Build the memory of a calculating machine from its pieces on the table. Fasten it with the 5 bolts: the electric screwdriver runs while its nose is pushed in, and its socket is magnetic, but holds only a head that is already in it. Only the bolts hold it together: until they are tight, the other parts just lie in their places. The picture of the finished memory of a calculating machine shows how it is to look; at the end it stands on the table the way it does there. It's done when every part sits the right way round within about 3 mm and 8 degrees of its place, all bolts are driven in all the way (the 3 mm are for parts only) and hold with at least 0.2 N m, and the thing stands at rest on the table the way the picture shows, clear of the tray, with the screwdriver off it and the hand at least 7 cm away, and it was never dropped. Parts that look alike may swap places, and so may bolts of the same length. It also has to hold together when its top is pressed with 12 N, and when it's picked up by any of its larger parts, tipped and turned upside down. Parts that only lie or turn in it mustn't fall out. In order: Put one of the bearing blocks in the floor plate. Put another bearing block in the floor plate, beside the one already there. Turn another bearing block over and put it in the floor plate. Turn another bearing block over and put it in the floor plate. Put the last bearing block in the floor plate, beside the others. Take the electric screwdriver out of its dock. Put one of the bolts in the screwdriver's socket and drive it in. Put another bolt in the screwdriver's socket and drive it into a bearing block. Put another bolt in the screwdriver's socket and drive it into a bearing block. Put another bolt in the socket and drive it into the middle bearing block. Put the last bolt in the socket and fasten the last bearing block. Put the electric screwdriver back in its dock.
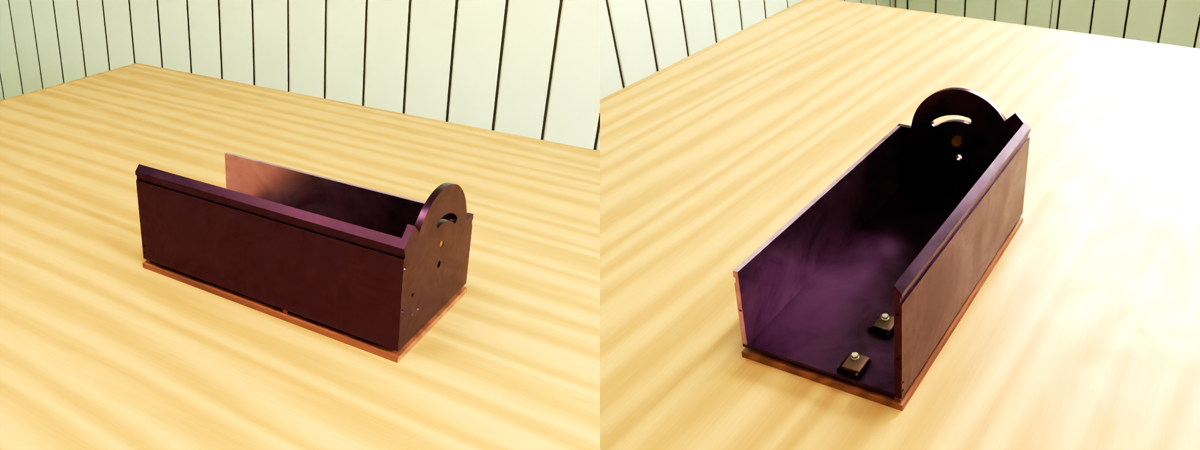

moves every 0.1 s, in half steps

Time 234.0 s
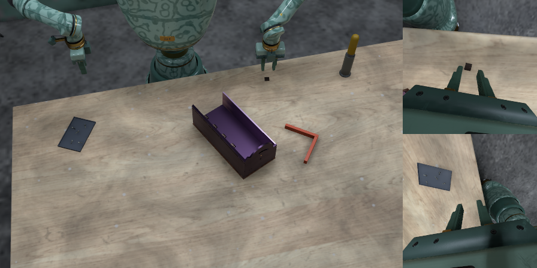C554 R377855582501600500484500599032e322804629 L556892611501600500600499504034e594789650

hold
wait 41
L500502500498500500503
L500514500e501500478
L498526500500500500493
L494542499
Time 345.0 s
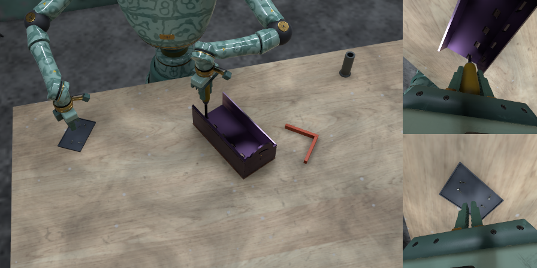C554 R363895543500600499557499418007e338818608 L491866555500600499442499419031e557816585

hold
hold
hold
hold
L502510502
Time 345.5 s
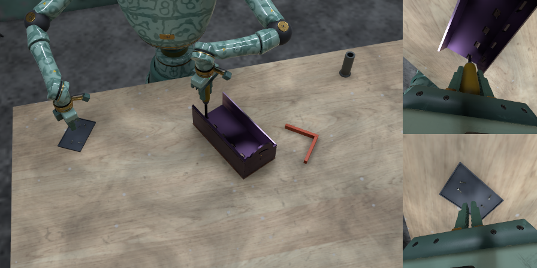C554 R363895543500600499557499418007e338818608 L491866555500600499442499419031e557816585

hold
hold
hold
hold
hold
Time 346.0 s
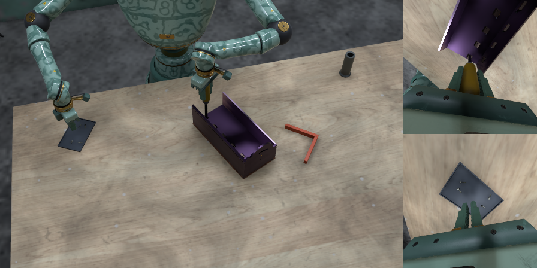C554 R363895543500600499557499418007e338818608 L491866555499600498441498419031e558816585

L500510500
hold
hold
hold
hold
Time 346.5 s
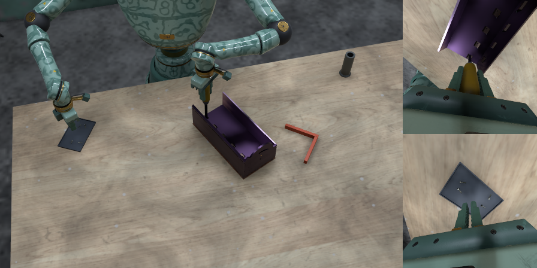C554 R363895543500600499557499418007e338818608 L491866555500600499441499419031e557816585

hold
L502510502
hold
hold
hold
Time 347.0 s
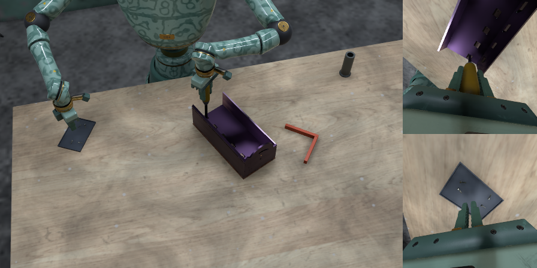C554 R363895543500600499557499418007e338818608 L491866555499600498442498419031e558817585

hold
hold
hold
hold
hold
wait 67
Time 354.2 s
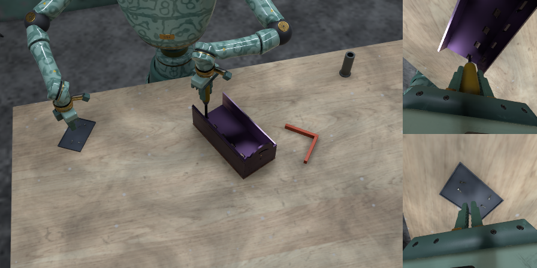C554 R363895543500600499557499418007e338818608 L491866555499600498441498419031e558817585

hold
hold
hold
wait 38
R501498504500494500500 L502502500
R503496513500484500500 L502488500
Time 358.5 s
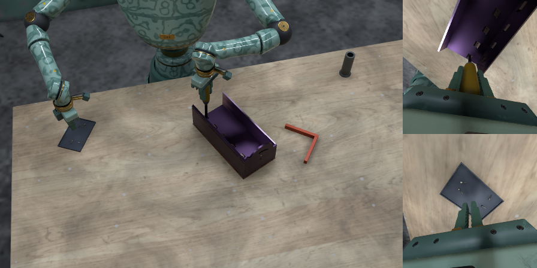C554 R363895544500600499560499420007e338818608 L491865555499600499441498419031e558816585

R505494522500472500500 L500468502
R508492528500462500500 L493442505
R508496528500464500500 L482422508500498500500
R506506520502476500500 L464422515500496500500
R504512511502488500500 L451430520500494500500
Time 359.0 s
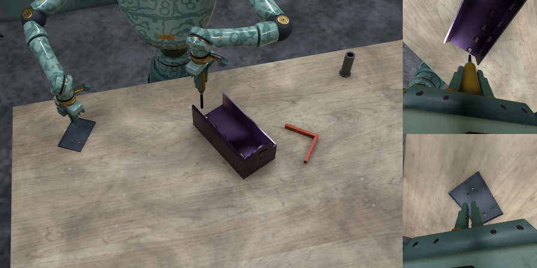C554 R365895550500600499578500438007e335816611 L487851557499600498443498418031e556806580

L442436522
L439438525500496500500
L438438529500494500500
L438440529500494500500
L437440527502494500500e440452474
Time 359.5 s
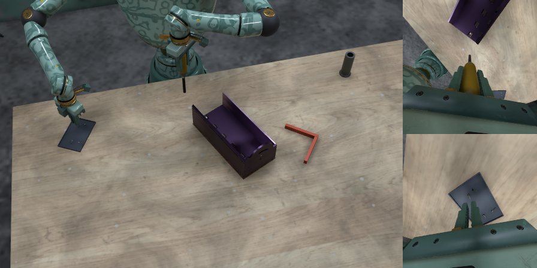C554 R365895550500600499579500439007e335816611 L469834564500600498447498415031e543791571

L435440526502494500500
L435438526500494500500
L439438525500494502500
L445442525500496502500
L454452521500496502500
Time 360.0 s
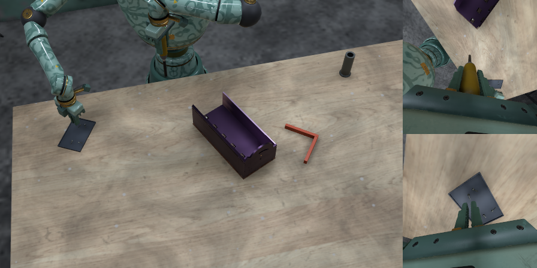C554 R365895550500600499579500439007e335816611 L453818571499600499452498412031e527777567

L466466515
L479478512500498500500
L490490506
hold
hold
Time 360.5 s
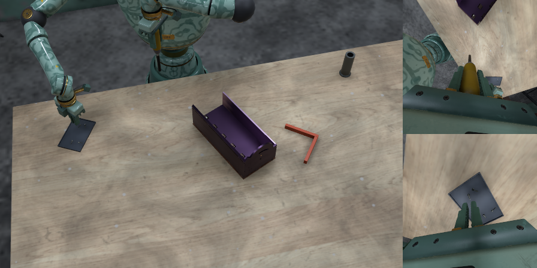C554 R365896550500600499579500439007e335816611 L449815573499600499453498412031e522771567

hold
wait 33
R500504502
R500516502
R502526502500498500500
R502534500
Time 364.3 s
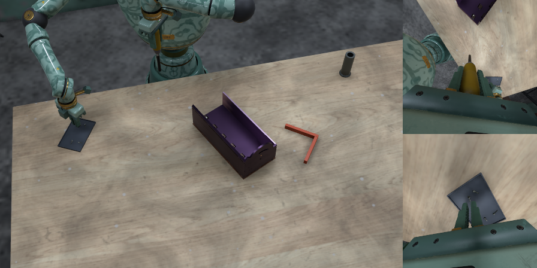C554 R365900550500600499580500440007e336817611 L449815573499600499453498412031e522772567

R500532500
R500522502
R500512500
R500506500
R500504500
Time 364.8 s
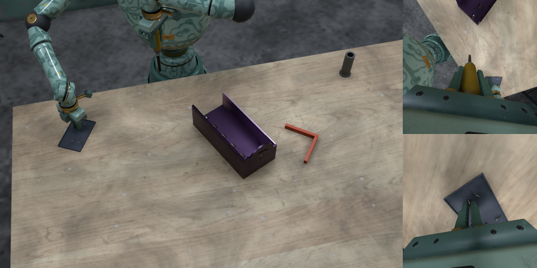C554 R365904550500600499580500440007e338820611 L449815573499600499453498412031e522772567

R502504502
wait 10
R502500500
hold
hold
R500500500500500500493
hold
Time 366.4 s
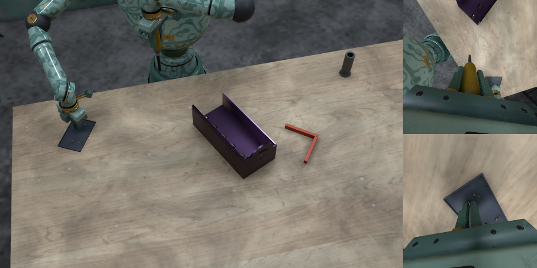C554 R365904550500600499580500440006e338820611 L449815573499600499453498412031e522772567

hold
hold
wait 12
R500496502 L500500500
R500482502 L500514502
R506464501500500498500e490490506 L499528504
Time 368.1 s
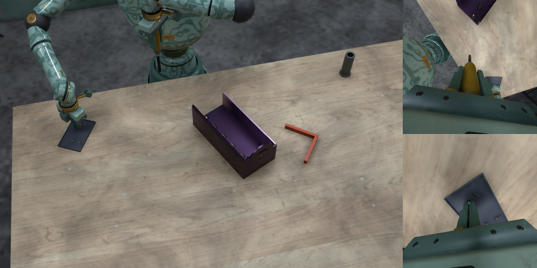C554 R365903550499600499580500440001e337819611 L449816572499600499453498412031e522773567

R520448504504502491500 L501534504
R539442511508506483500 L502528502
R564450516514510474500 L502516500
R585466523520512467500
R597472524523512462500
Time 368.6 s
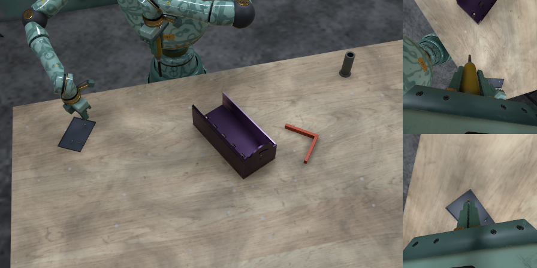C554 R378891553517598508575492434001e336817611 L449823573499600499453498412031e522777566

R601474527523514460500 L500496502
R600472529525514461500
R600472529527512463500
R599470526527512463500
R597468526527512463500
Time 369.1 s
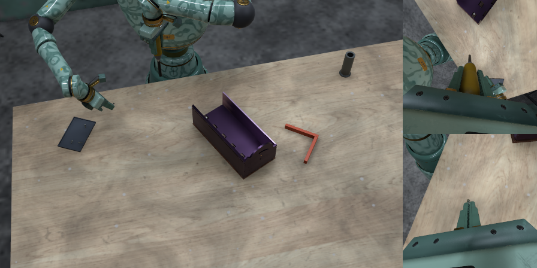C554 R404883560550583525562485423001e341823608 L449822573499600499453498412031e522777566

R597468526529512463500e533540497
R597470526531510464500
R595470525531510464500
R593468525528510465500
R593466525530508466500
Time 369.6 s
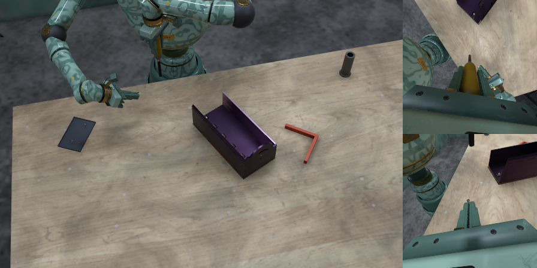C554 R427875566574556537551488415001e351833607 L449822573499600499453498412031e522777566

R591464524530506466500
R585466523529506470500
R575470521525504473500
R560476517519502478500
R541484511514502485500
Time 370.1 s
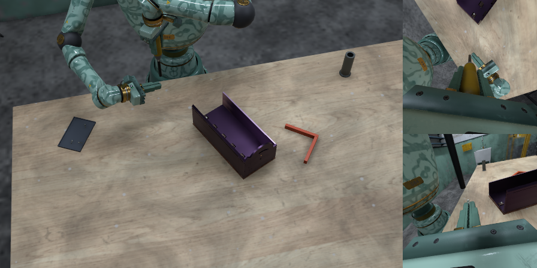C554 R449867572587523543545497411001e363842608 L449822573499600499453498412031e522777566

R521490507508502492500
hold
hold
hold
hold
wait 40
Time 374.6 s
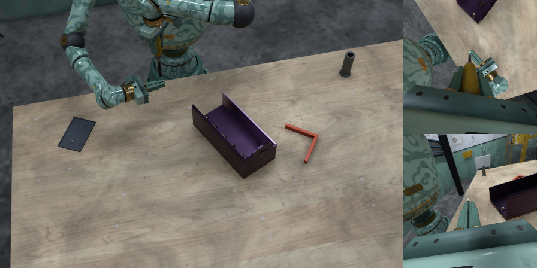C554 R453865572588517544544500410001e365844608 L449822573499600499453498412031e522777566

L502498500e500510500
Re503504503 L507506497
L511516496
L511518496
L509514498
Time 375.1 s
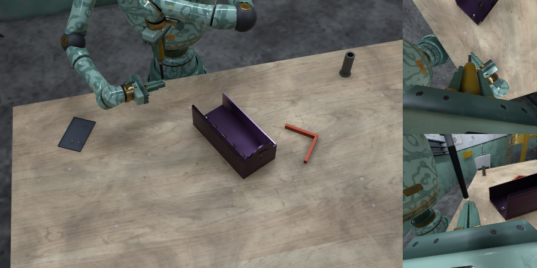C554 R453865572588517544544500410001e365844609 L451826572499600499453498412031e523781566

L504510499
L502506500
hold
L500502502
hold
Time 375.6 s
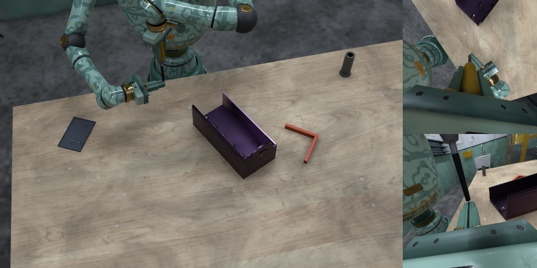C554 R453865572588517543544500410001e365844609 L452827572499600499453499412031e524783566

hold
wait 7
L502500502
L502502502
hold
L500498500
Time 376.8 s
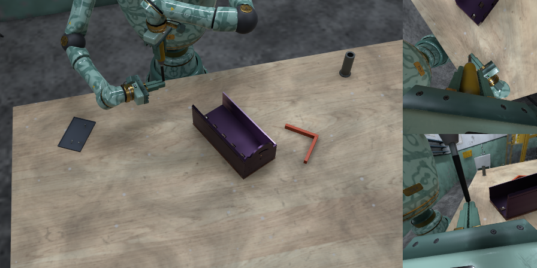C554 R453865573588517544544500410002e365844609 L452828572499600499453498412031e524783566

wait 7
L500500500
L502500500
L503500503
L501498504
hold
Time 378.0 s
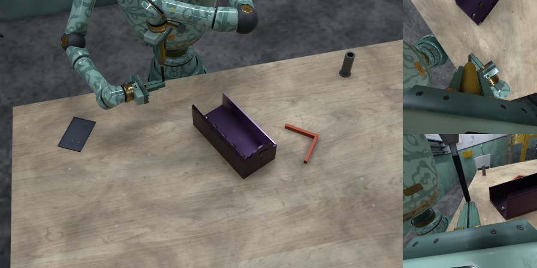C554 R453865572588517543544500410002e365844609 L452828572499600498453498412031e524783566

L497498503
L498498502
L498498500
L500498498500496500500
L502498500500484500500
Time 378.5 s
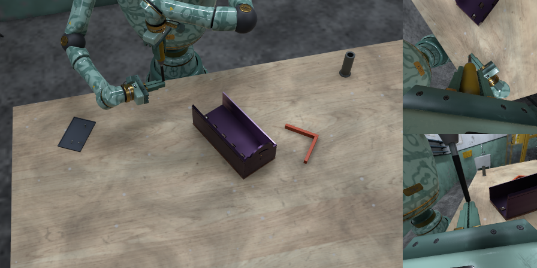C554 R453865572588517544544500410002e365844609 L452828572500600499454499411031e524783566

L502498502500474500500
L502498502500470500500
L502498502500470500500
L502498502500470500500
L500498500500470500500
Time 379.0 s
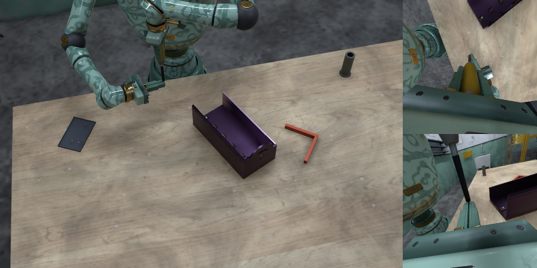C554 R453865572588517544544500410001e365844609 L452828572499600498478498402031e525779566

L500498500500470500500
L500498502500468500500
L500498502498468500500
L500498502498470500500e500492502
Re500500500 L502498502500470500500
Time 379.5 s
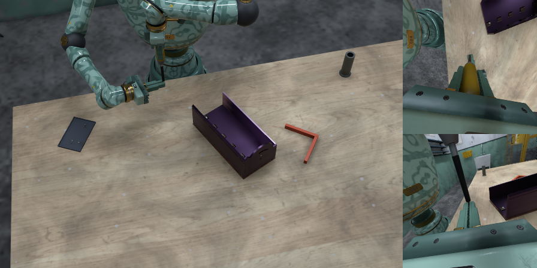C554 R453865572588517544544499410001e366844609 L452828572500600498507498400031e525776567

L502498502500470500500
L500498500500470500500
L498496500500470500500
L500498502500470500500
L500498502500470500500
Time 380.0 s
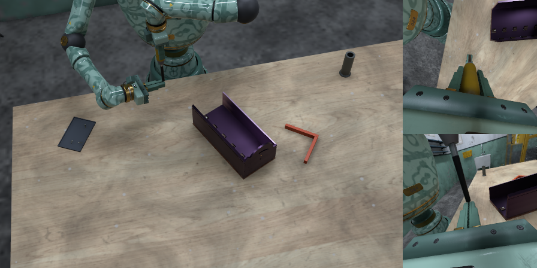C554 R453865572588517544544500410001e365844609 L452828572500600499534499406031e525772567

L500498502500470500500
L500498502500468500500
L500498502498468500500
L500498502500470500500
L500498502500470500500
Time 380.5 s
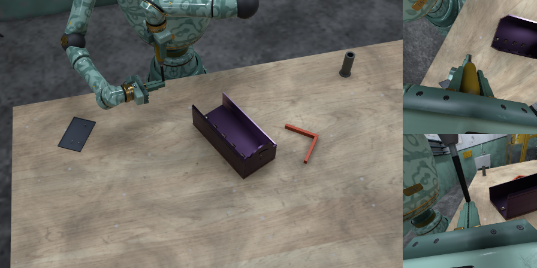C554 R453865573588517544544500410001e365844609 L452828572501600499560499420031e524768568

L500498502500474500500
L500498502500486500500
L502500502
hold
hold
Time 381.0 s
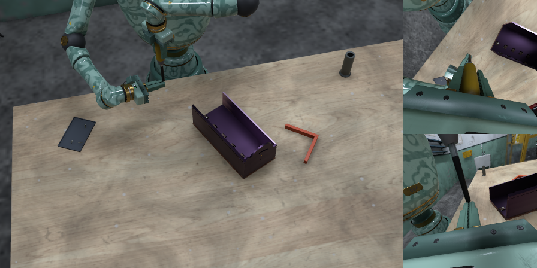C554 R453865573588517544544500410001e365844609 L452828572501600499569499428031e525767569

L500500500500500500500
hold
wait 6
L500496502
L500494502
L500494502
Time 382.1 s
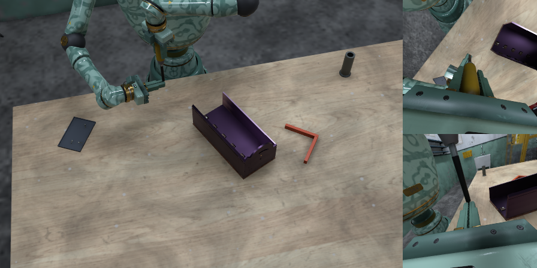C554 R453865572588517544544499410001e365844608 L452828572501600499569499428031e524766569

hold
L500496500500516500500
L500496500500542500500
L500496500500560500500e504532493
L500496500500566500500
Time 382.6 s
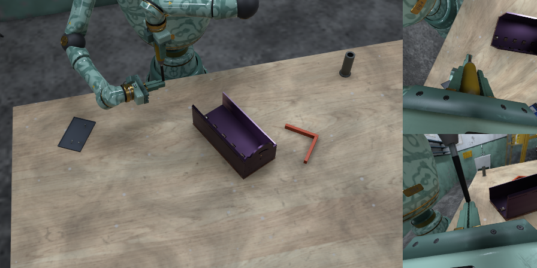C554 R453865572589516544544499410001e365844608 L452828572501600499548498412031e524770568

L500496500500548500500
L500496500500522500500
hold
hold
hold
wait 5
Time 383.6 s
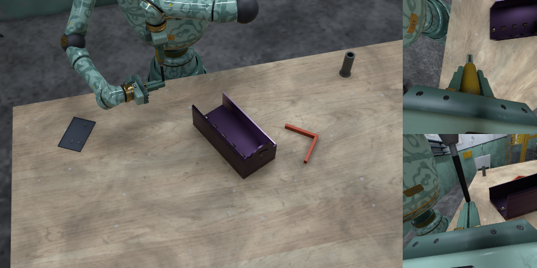C554 R453865572589516543544500410002e365845609 L452828571501600499528499404031e525773567

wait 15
R502500502500500500514
R502500502500500500507
hold
R500500500
R498500500 L502496502
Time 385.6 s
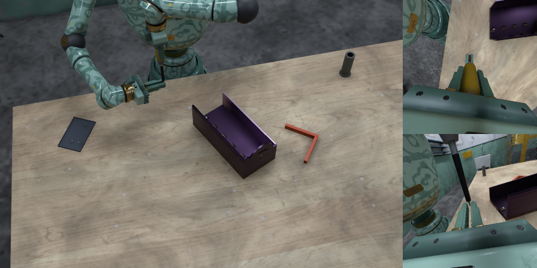C554 R453865573589516543544500410007e365845609 L452827571501600499528498404031e525773567

R487498495500500502500 L502484502
R474498490499500504500 L502470500
R457498490496500509500 L505456497
R442496493490500516500 L515454489
R430492503485500529500 L532470476
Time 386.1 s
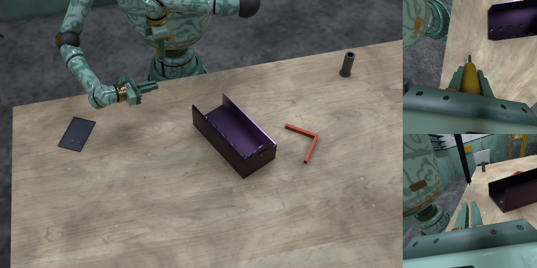C554 R444865570587524543544500410007e359841608 L454820570500600499527498404031e526767569

R421492513481500541500 L549494464
R415490516477500546500 L565512449
R408492516475498548500 L573522440
R406488518475498550500 L578526435e565546512
R405486520477498550500e439432525 L580528434
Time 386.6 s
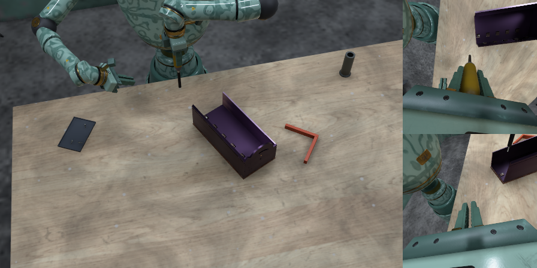C554 R421863574569565533544499410007e339826614 L470823556500600499527499404031e542774571

R405484522477498548500 L581530438
R405484522477500548500 L581532440
R404480517477500550500 L578526437
R404482517477500550500 L578524437
R405482514477498550500 L577528437
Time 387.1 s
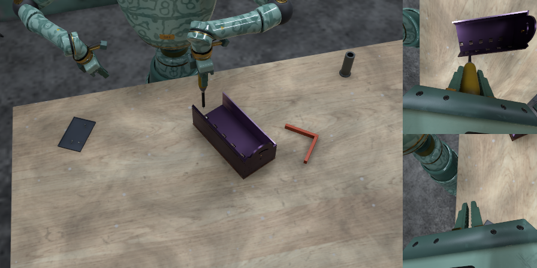C554 R396859579533593515544499410007e326809622 L492831539501600499528499404031e555784576

R411482513477498546500 L576532437
R428484513481500539500 L578536437
R446488511487500530500 L577538441
R466492507492500519500 L562552450
R481494504495500511500 L544566461
